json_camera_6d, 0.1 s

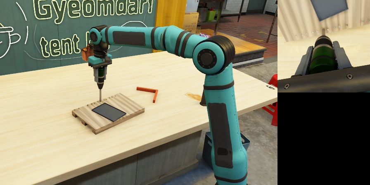R -195 -72 1294, -8 87 48, -72 28 -63, 38. Base. Camera 725, 7 -88 -47
{"arm": {"position": [-0.195, -0.072, 1.294], "rotation": [0.685, 0.395, -0.612, -0.725, 0.282, -0.629], "gripper": 0.038}, "base": [0.000, 0.000, 0.000]}

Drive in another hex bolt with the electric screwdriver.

{"arm": {"position": [-0.196, -0.069, 1.295], "rotation": [0.685, 0.390, -0.616, -0.725, 0.285, -0.627], "gripper": 0.022}, "base": [0.000, 0.000, 0.000]}
